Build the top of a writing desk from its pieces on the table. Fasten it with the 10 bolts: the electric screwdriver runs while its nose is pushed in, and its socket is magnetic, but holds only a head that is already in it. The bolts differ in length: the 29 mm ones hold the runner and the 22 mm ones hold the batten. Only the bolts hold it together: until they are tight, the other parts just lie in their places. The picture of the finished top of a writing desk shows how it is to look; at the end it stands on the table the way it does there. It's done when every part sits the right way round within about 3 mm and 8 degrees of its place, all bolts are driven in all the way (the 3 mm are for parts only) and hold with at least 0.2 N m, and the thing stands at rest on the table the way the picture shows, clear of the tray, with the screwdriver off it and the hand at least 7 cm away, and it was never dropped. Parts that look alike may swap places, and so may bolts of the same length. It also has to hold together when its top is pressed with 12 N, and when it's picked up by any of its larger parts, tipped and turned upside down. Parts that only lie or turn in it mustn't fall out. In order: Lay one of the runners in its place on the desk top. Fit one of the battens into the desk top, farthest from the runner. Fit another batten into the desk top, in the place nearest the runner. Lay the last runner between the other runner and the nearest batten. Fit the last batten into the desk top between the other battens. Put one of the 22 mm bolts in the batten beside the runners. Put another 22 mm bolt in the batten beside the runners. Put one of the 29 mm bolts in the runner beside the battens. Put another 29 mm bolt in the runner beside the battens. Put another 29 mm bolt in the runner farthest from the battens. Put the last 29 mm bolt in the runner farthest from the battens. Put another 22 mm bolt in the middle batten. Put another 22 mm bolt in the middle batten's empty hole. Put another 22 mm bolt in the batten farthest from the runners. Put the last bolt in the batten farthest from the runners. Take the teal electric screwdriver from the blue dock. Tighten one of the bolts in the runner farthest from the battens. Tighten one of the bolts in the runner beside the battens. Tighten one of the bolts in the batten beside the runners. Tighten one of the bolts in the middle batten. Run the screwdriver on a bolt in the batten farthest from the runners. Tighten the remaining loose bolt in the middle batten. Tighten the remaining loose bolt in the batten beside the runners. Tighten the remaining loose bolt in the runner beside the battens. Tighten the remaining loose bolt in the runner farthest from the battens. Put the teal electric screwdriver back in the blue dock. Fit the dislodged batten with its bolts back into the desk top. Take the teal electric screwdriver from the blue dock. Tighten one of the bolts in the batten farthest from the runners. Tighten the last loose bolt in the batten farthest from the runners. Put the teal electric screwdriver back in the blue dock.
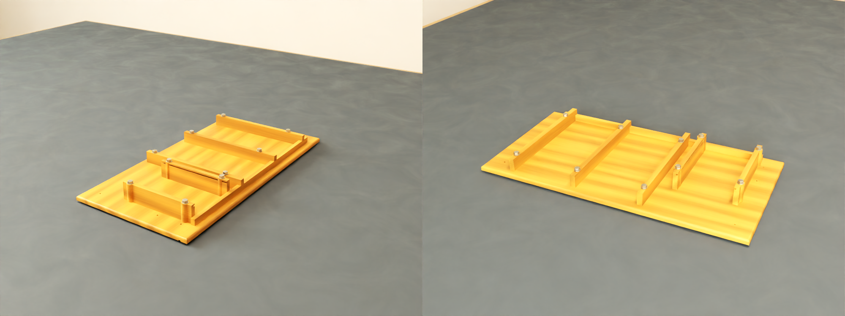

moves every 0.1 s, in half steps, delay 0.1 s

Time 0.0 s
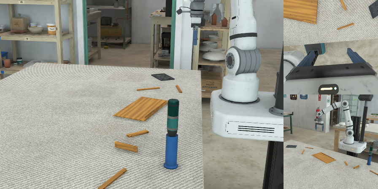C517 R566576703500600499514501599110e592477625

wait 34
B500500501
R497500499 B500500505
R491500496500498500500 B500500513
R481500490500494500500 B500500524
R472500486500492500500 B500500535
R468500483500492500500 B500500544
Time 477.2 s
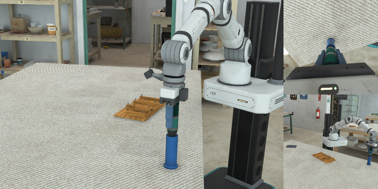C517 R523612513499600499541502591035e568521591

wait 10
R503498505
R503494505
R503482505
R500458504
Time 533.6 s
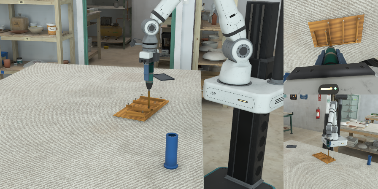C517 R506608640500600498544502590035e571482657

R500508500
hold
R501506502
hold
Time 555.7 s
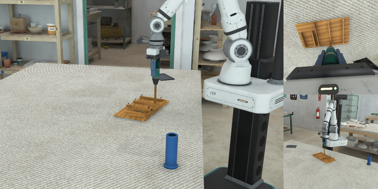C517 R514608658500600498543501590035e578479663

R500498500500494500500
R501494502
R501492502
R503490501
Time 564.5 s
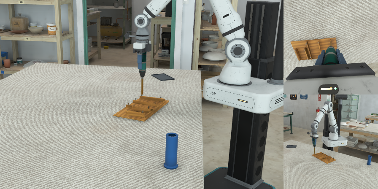C517 R498606687500600498541501591035e567484674

R498506501
hold
R502506499
R502506499
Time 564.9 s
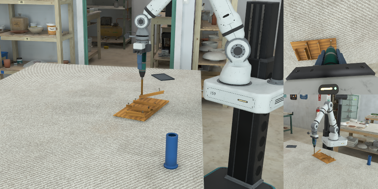C517 R498607687500600499541501591035e567484674

R502506499
hold
R502506499499502498500
R502506499
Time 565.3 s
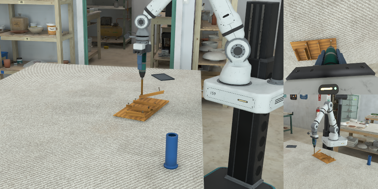C517 R498607687500600499541501591035e567484674

hold
hold
R502508499
hold
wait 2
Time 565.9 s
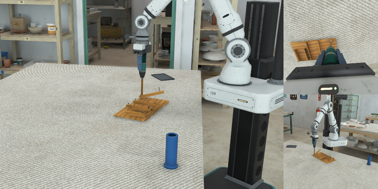C517 R498607687500600499542501591035e567484674

hold
hold
R501506497499502498500
R501508497
hold
hold
R502506499
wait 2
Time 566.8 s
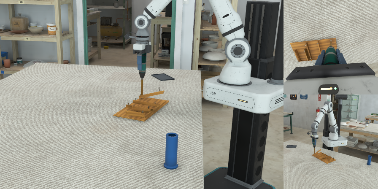C517 R498607687500600499543501590035e567484674

R502508499
hold
R502508499499502498500
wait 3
R502506499
hold
R502508499
hold
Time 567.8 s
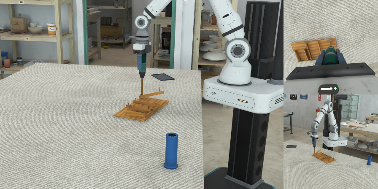C517 R498607687500600499543501590035e567484674

hold
R499506498500502500500
hold
hold
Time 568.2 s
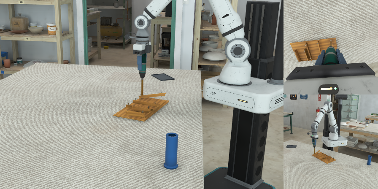C517 R498608687500600499544501590035e566484674

hold
R500506500
R500508500
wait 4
R500506500500502500500
hold
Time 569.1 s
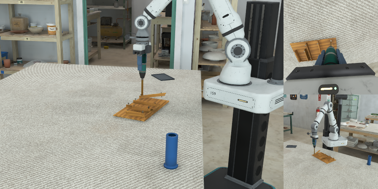C517 R498608687500600499545501589035e566484674

hold
hold
R499508498
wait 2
R500506500
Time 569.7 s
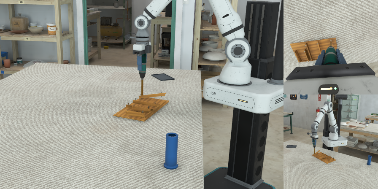C517 R498608687500600499545500589035e566484674

hold
hold
R500508500500502500500
hold
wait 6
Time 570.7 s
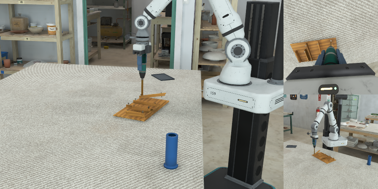C517 R498608687500600499546501589035e566484674

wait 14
R500506500
hold
hold
R500508500500502500500
hold
hold
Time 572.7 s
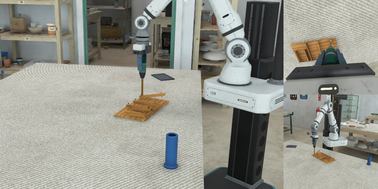C517 R498608687500600499546501589035e566484674

hold
R499506498
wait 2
R500508500
hold
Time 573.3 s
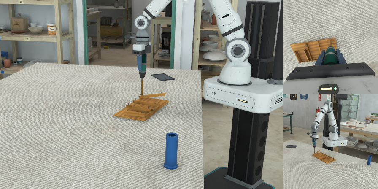C517 R498608687500600500546500589035e566484674

hold
R500506500500502500500
hold
R500508500
hold
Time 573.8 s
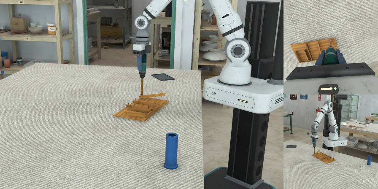C517 R498608687500600499547500588035e566484674

hold
R499506498
hold
R500508500
R500508500498502501500
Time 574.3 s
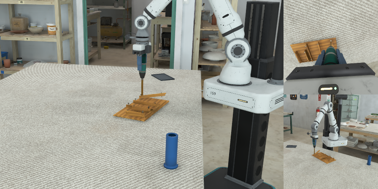C517 R498608687500600500547500588035e566484674

hold
R499506498
hold
hold
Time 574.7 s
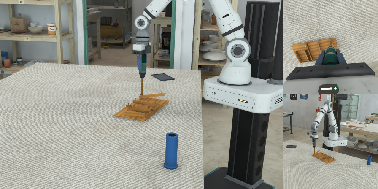C517 R498608687500600499548500588035e566484674

R500508500
hold
hold
R499506498
R499506498500502500500
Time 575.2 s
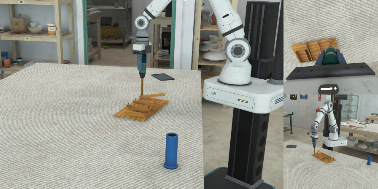C517 R498608687500600499548501588035e566484675

hold
R500508500
hold
hold
